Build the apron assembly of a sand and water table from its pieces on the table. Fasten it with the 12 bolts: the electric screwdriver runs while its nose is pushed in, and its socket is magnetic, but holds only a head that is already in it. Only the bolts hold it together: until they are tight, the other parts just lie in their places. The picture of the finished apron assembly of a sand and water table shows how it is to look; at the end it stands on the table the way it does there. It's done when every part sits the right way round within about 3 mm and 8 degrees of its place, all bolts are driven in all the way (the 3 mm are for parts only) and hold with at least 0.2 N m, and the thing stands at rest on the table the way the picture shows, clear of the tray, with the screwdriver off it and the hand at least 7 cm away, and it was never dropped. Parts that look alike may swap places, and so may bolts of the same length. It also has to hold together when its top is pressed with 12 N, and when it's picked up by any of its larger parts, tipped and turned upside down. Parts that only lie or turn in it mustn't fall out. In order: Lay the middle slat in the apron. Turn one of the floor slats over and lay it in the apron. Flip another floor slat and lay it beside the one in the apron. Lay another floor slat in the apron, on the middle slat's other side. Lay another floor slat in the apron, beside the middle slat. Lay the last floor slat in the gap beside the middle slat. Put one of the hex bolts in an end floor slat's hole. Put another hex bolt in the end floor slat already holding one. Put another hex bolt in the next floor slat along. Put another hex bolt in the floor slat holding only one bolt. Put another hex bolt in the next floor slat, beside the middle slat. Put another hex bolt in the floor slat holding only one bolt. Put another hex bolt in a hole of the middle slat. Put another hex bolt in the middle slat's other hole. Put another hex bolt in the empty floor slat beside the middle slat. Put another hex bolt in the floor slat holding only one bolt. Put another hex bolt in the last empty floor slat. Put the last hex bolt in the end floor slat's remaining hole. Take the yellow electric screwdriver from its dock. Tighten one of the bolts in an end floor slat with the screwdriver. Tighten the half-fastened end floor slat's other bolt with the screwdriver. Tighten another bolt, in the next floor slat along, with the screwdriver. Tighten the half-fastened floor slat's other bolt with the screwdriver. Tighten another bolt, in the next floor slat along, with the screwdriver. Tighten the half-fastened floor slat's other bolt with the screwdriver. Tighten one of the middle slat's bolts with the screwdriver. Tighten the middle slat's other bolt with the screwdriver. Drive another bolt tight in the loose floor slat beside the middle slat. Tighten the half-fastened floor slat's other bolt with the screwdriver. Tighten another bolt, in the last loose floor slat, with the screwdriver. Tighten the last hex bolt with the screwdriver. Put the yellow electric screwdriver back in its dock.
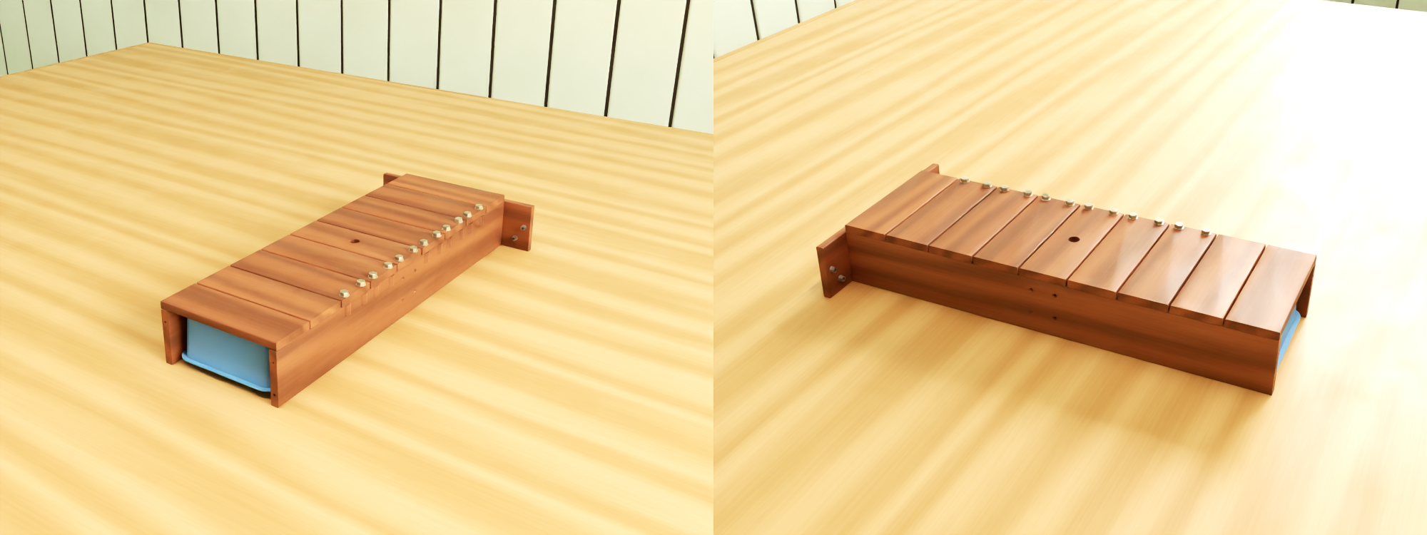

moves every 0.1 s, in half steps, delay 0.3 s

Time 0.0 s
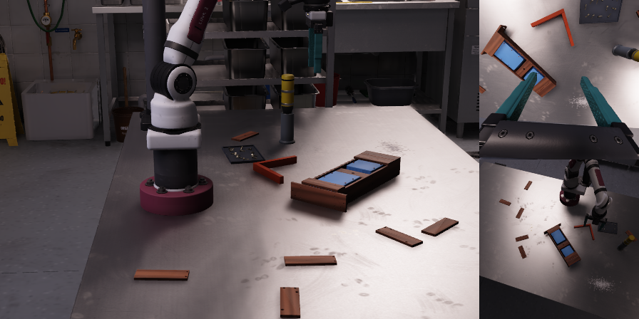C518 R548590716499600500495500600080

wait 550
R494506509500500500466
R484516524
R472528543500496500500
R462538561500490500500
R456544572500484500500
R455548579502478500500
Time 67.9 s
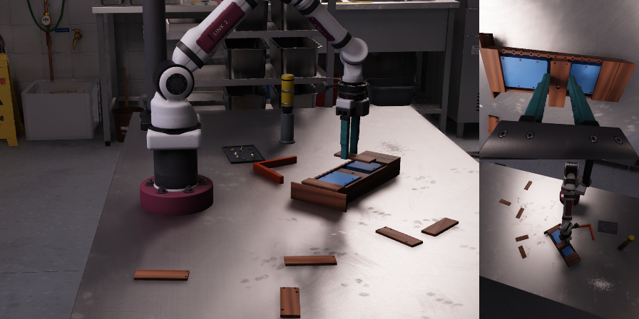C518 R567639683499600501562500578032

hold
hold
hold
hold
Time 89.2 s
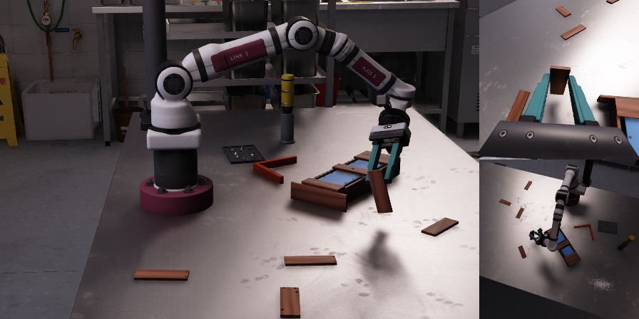C518 R574633624466556424417520552032

R498522502501498504500
hold
hold
R500502500
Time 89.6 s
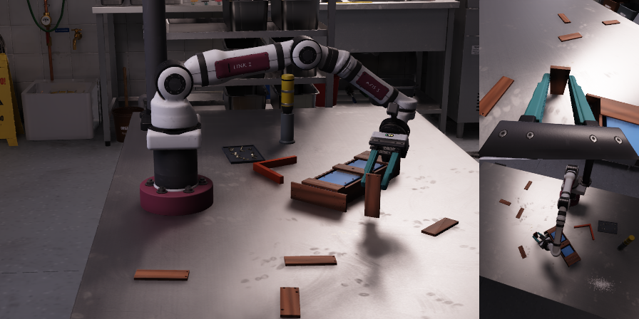C518 R573637628460549422411501546032

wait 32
R500502498502500500514
hold
hold
hold
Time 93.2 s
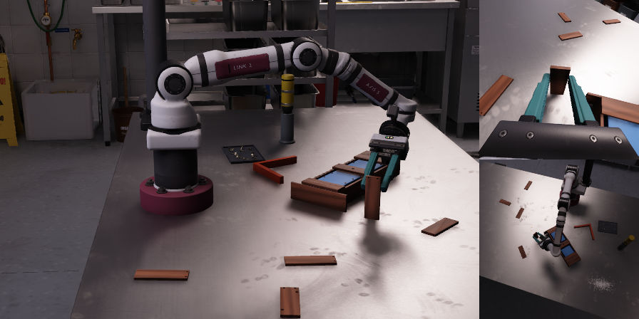C518 R573638628460549422411501546032

hold
R502500500505500497500
R502500500515500493500
R500500498528498486500
R500500500537500480500
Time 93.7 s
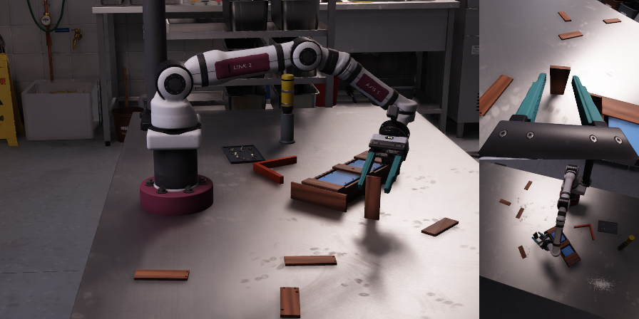C518 R573638628460549423411500546046

R500500500540500477500
R500500500542500477500
R500500500544500477500
R500500500544502477500
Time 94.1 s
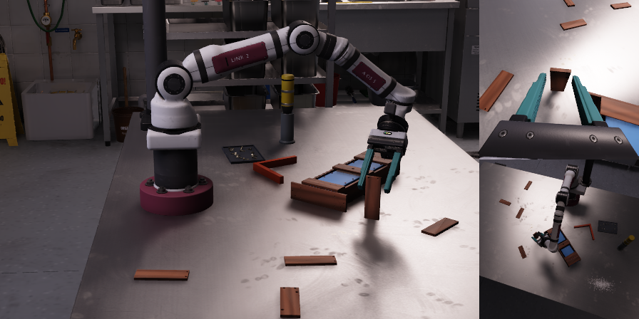C518 R573639628465565432411500545046

R502500500544502477500
R502500500543500479500
R500498500543500479500
R500498498543500479500
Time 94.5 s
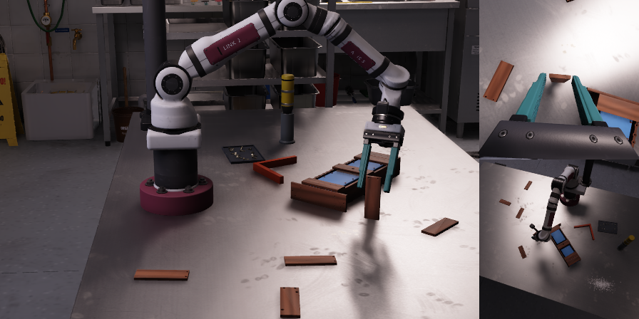C518 R572639627478587455411500546046

R500500498544500477500
R500500498544500477500
R500500498542500477500
R500500498542500477500
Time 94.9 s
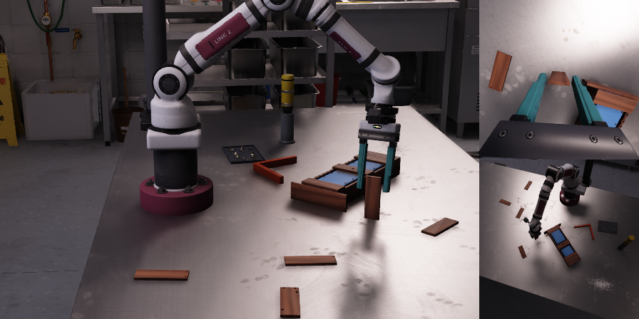C518 R572639627491598484411499546046

R500502498545500479500
R500500498545500479500
R500502500544500477500
R500502500542500477500
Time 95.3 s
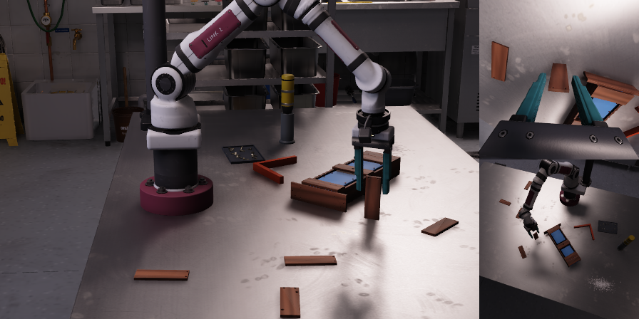C518 R572640627507599515411500545046

R500502498542500477500
R500500498540500477500
R500500500535500481500
R500500500528500486500
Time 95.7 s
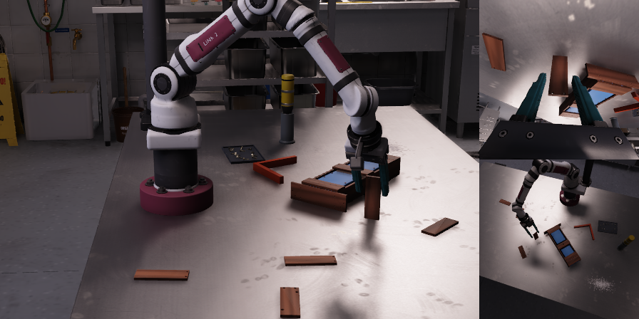C518 R572640627521587544411499545046

R500500500516500490500
R500500500
hold
hold
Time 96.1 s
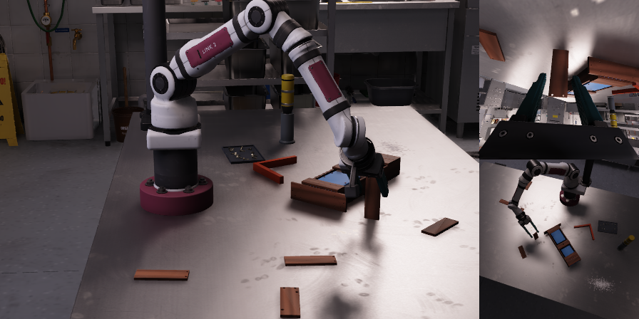C518 R572640626532570564411499545046

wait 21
R500500500500500500497
hold
hold
hold
R500500500500500500497
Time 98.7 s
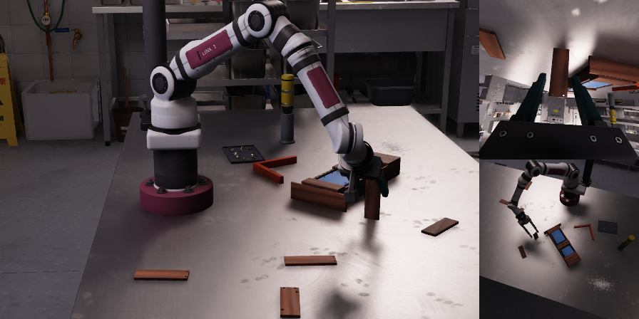C518 R572640626533567566411499545046

hold
R500500500500500500497
hold
R500500500500500500497
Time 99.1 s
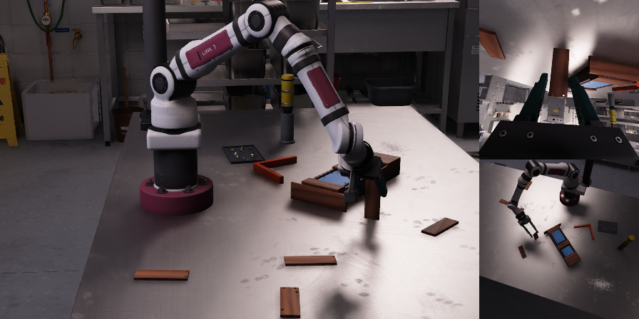C518 R572640626533567566411499545040

hold
R500500500500500500497
hold
R500500500500500500497
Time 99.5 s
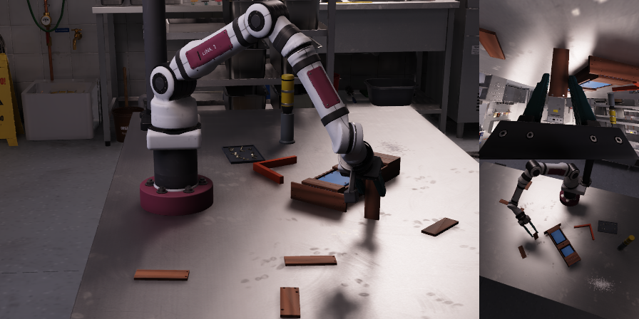C518 R572640626533567566411499545034

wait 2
R497490505498500500500
R495476513496498501500
R491472526485490497500
R488476539470480494500
R485484546458472492500
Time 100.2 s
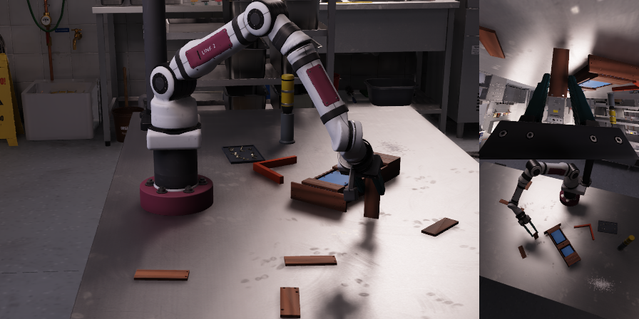C518 R572639627533568565411500545032

R487490546451466492500
R486494542447466491500
R484498542447466491500
R485500544447466491500
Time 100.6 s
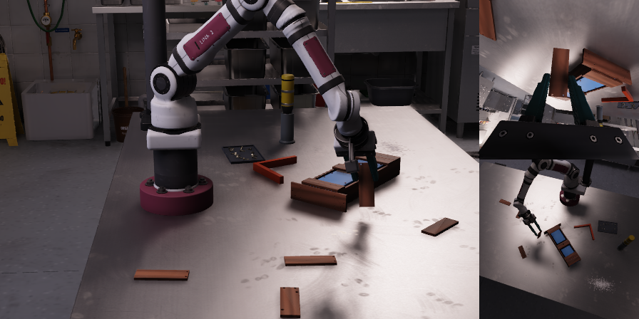C518 R569635635528580553406513530032

R485500544447464491500
R484502540449466492500
R485504536451468492500
R490502533460472492500
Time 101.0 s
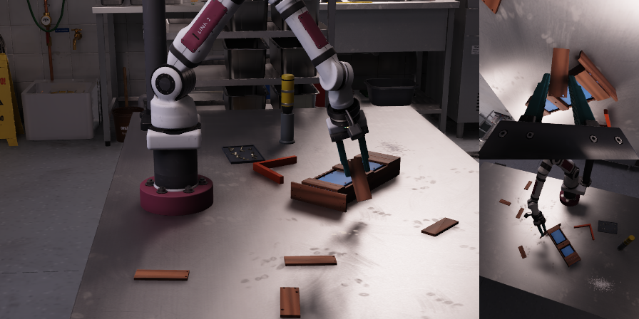C518 R566634644525593525404526499032

R492500528468478492500
R492500522474484495500
R491502518479486496500
R493500518481486498500
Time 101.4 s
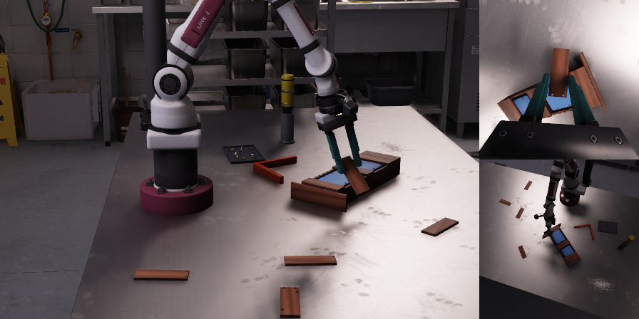C518 R563635651529596500409527469032

R493502516481488498500
R495502515481488496500
R493502518479484496500
R490504522471480496500
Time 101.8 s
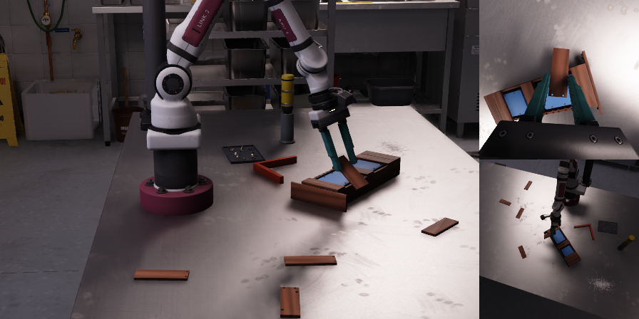C518 R562634655532594489414524456032

R489506527462476494500
R488508533457472490500
R486510542455470489500
R487518544461474490500
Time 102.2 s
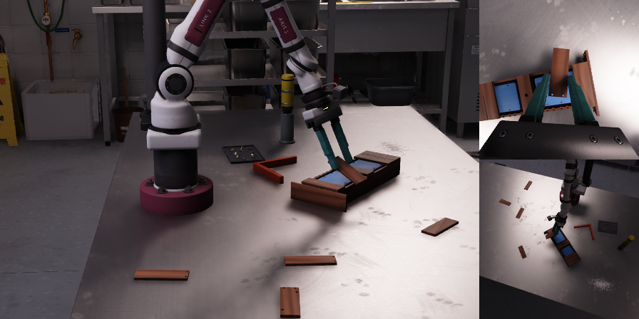C518 R560635659538589476421518442032

R488528539472480494500
R491532524485488497500
R496528511494496499500
R498518502
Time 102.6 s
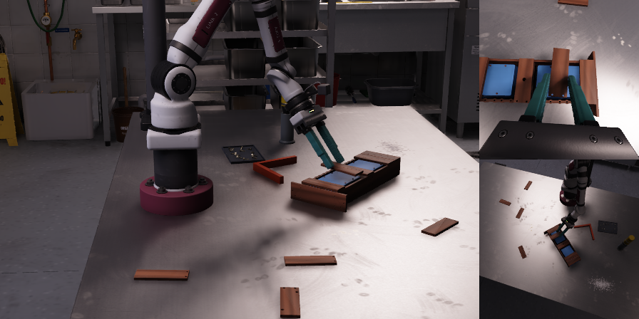C518 R557638667551576460434504425032

R500508500
hold
hold
hold
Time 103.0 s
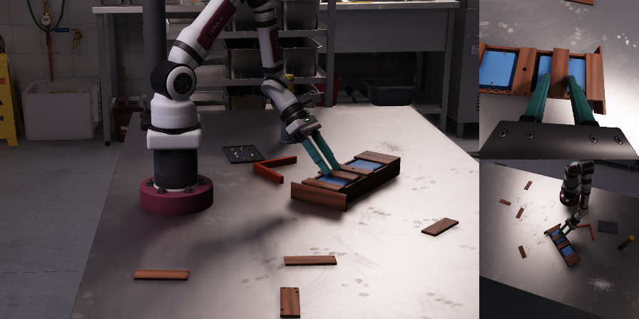C518 R557643670553574457437500422032

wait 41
R500500500500498500500
R500502500
R500504500
R502506500
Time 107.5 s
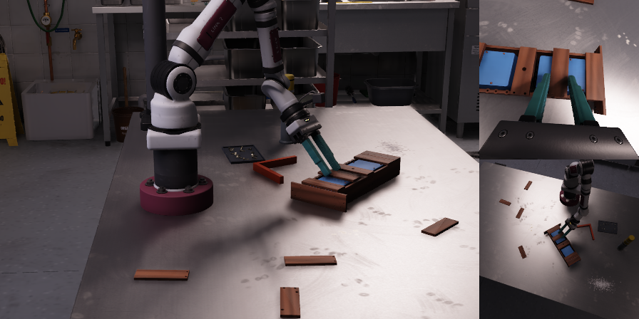C518 R557643670552574458437500422032

R500506500
hold
hold
hold
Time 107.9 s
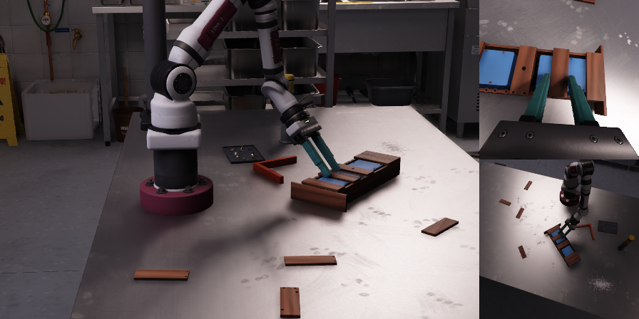C518 R557644670553574458437500422032

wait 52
R502500500500500500505
hold
hold
hold
R498498498500500500509
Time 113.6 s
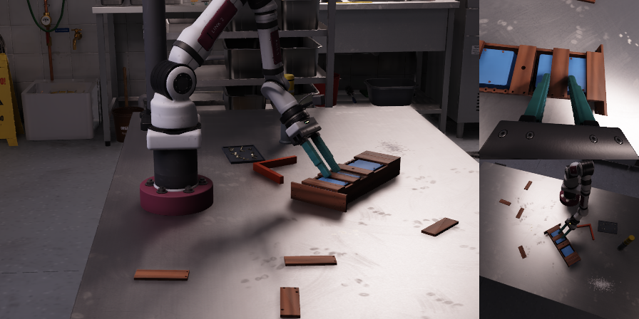C518 R557644670553574458438500422036

R496486493
R494472481
R487470456500502500500
R481476428500506500500
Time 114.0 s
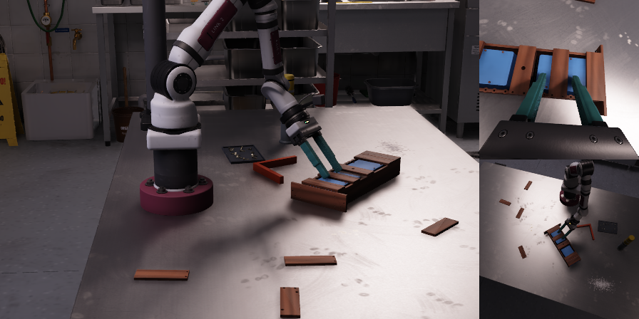C518 R556644669553574458438500422046

R477484409498512500500
R473490397496518501500
R468496394496522501500
R466498395496526501500
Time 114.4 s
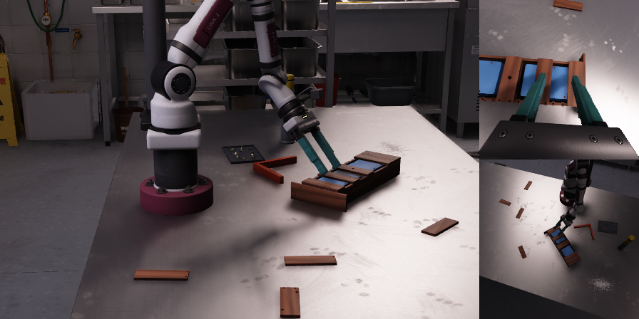C518 R554638659552574458436501423046

R468500394494528501500
R468502394494530501500
R470502394494530501500
R470502396494530499500
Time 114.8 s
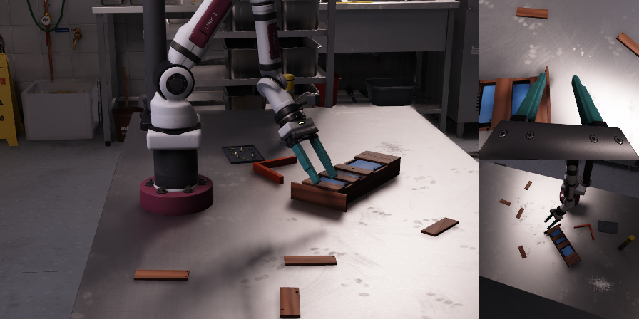C518 R548637637544574449425499434046

R470504394492528500500
R468504394491528498500
R470502392491528498500
R471500392489530498500
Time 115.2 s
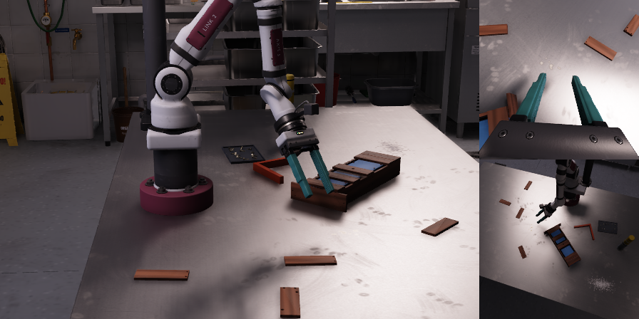C518 R542638616533573440413498450046

R474500393489528498500
R472500395489528498500
R471500398489528498500
R471502398489528496500
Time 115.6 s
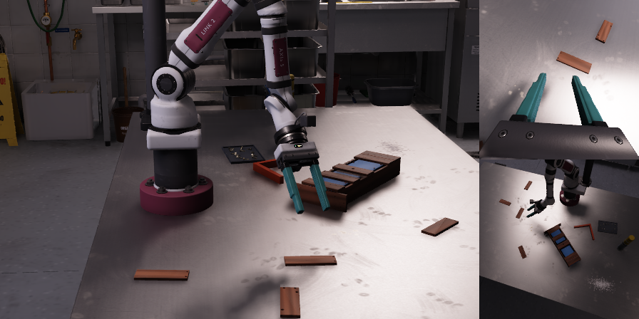C518 R537638594521569431405497468046

R470504396487526497500
R468506394487526497500
R468510392487524497500
R470516394489522496500
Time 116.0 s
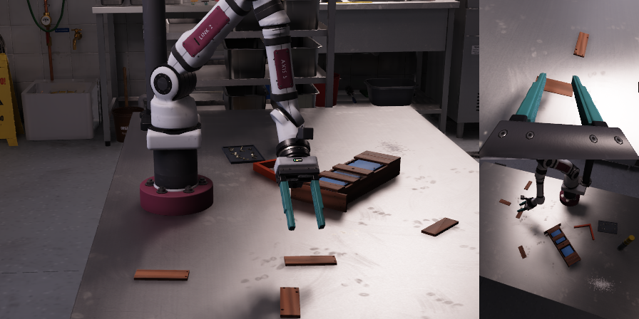C518 R531639572509564424401497487046

R472526402491516498500
R472536412493510497500
R479546437496506499500
R488550464
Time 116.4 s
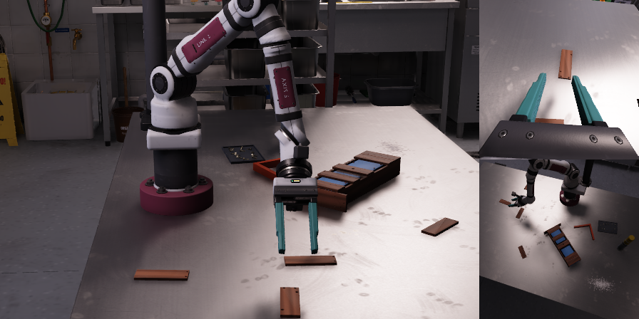C518 R525641551497559419400499503046

R495542485
R497530495498500498500
R500516500
hold
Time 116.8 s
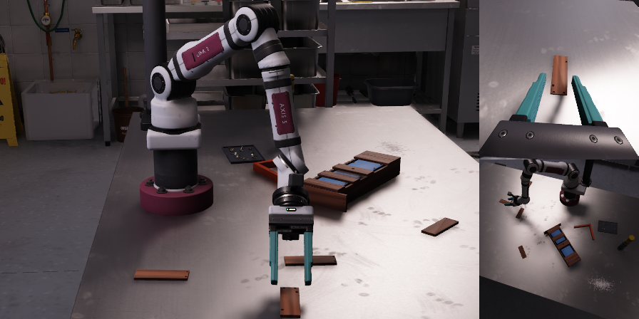C518 R522650539494557418400500507046

hold
hold
hold
hold
hold
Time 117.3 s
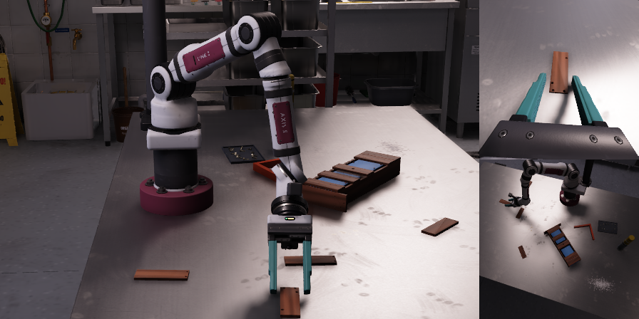C518 R521653539495556418400501507046

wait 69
R500502500
R500504500500500500497
hold
hold
R498500500500500500497
hold
R500500500500500500497
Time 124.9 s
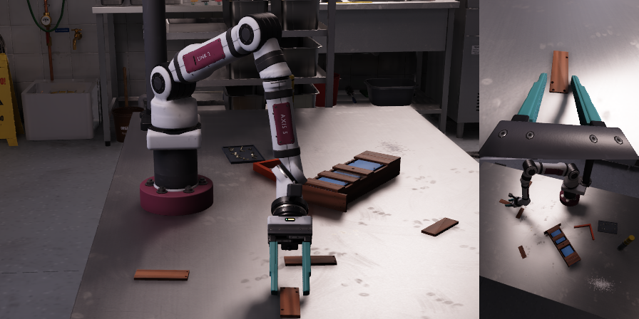C518 R522654539495556418400501507043

hold
R500500500500500500497
hold
R500500500500500500497
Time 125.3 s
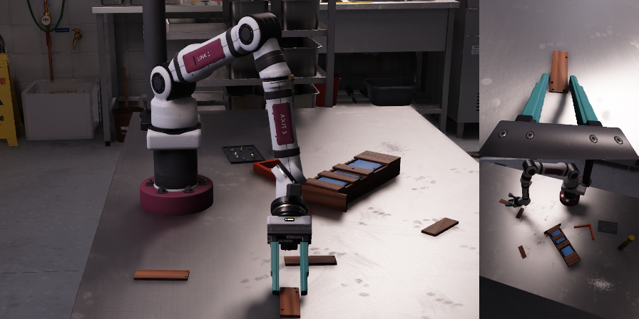C518 R521654539495556418400501507037

hold
R500500500500500500497
hold
hold
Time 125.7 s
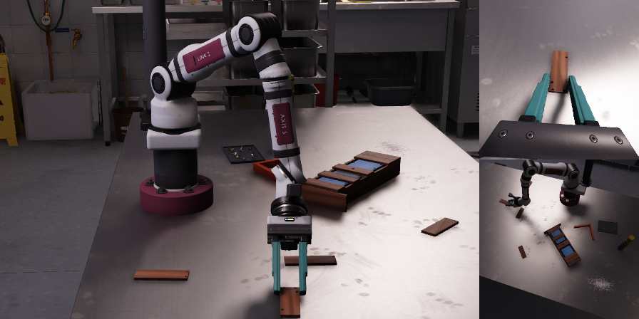C518 R521654539495556418400501507033

R500498500
R502480502500502498500
R503458505499506494500
R514440518494520479500
R525436534488536460500
R533444542480550445500
R532458546478558435500
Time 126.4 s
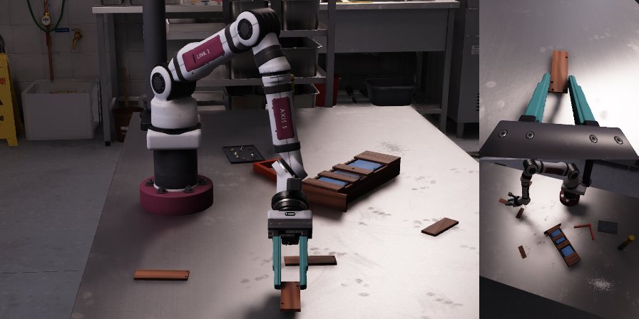C518 R522650539495556417400503508032

R532472546477562429500
R532480546476562425500
R532484548476562425500
R533488550478560425500
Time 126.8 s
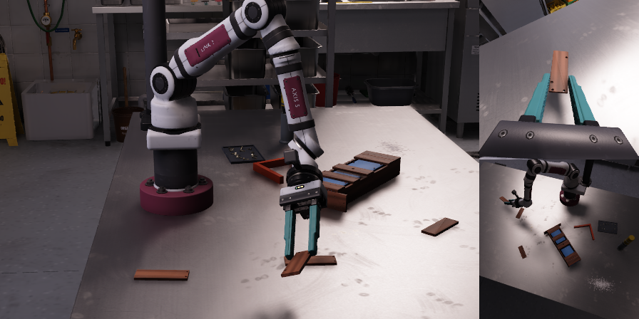C518 R527638547487550415415539535032

R533490550478560425500
R534492548478560425500
R534494548480560424500
R532496548481560426500
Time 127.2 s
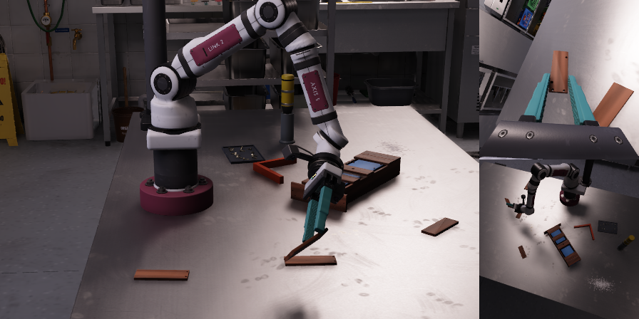C518 R533635558476547415467579553032

R532496548481562428500
R534496548483562428500
R534498548483562430500
R536498548486564433500
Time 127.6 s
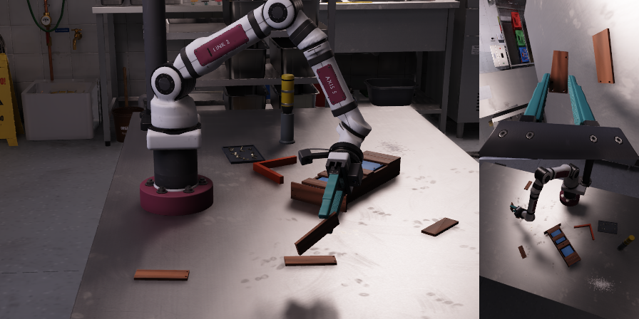C518 R539633568467551420533585541032

R536498548487564437500
R534498548489564439500
R535498550492566440500
R535500552494566442500
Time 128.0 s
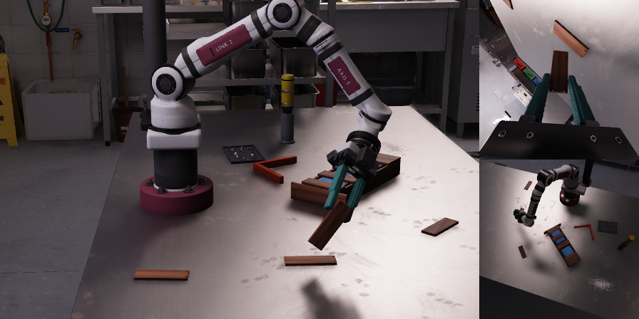C518 R546633578461560430581559505032

R538504557495566448500
R542508563497562456500
R541514559500546469500
R534520546500526482500
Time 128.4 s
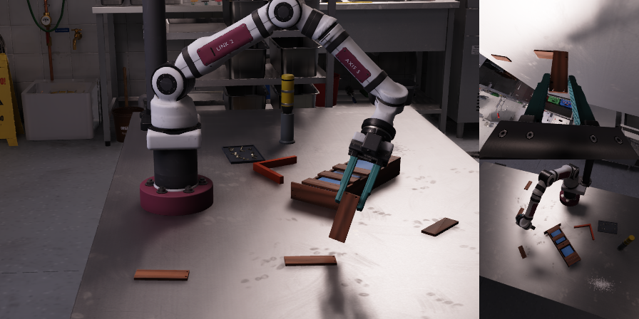C518 R553633589460573445590520462032

R520524527502512491500
R508524511
R500516502
hold
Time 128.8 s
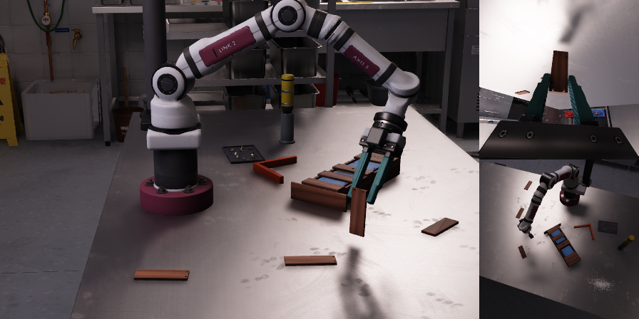C518 R561635601462582456575500434032

R500502500
hold
hold
hold
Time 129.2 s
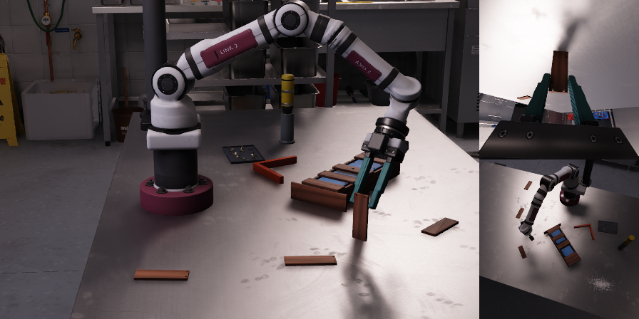C518 R562638602462582458574499433032

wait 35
R500502500500500500514
hold
hold
hold
R500500498500500498500
R500500498505500495500
R500500498512502489500
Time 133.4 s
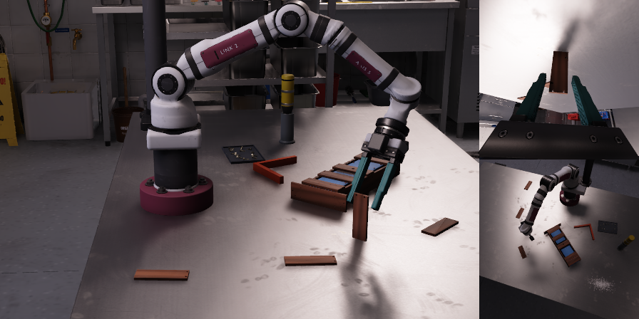C518 R562639602462582458574500433046

R502498500521502481500
R500498498527500474500
R500498498530500469500
R498500498532500469500
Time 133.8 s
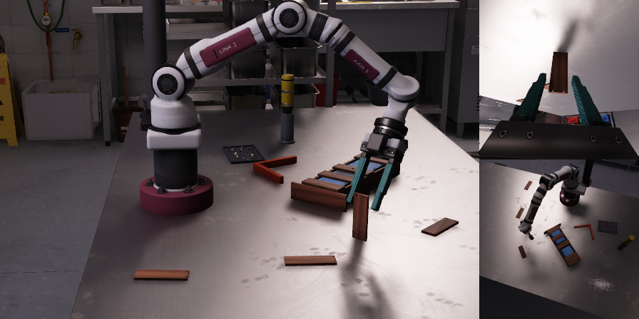C518 R562639602465585461574499432046

R498500498532500469500
R497500496534500468500
R497498496534500468500
R498500498534500468500
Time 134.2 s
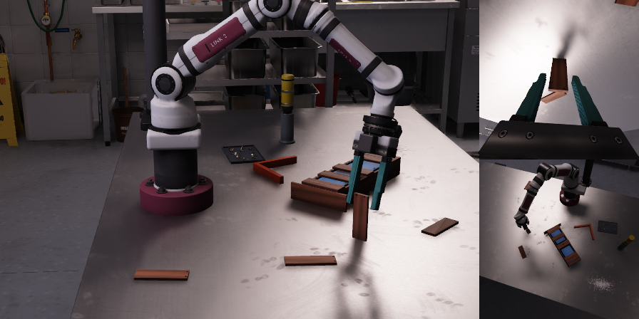C518 R562639602483597480573499432046

R500500498532500469500
R499500496532500469500
R497498496534500468500
R498498498534500468500
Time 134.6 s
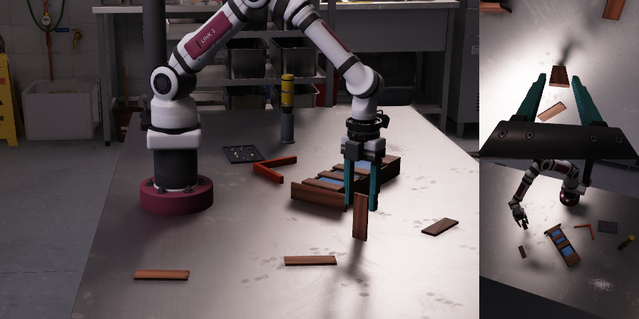C518 R561638601505600505573500432046

R498500498534500468500
R498500498532500469500
R498500498532500469500
R498500498530500469500
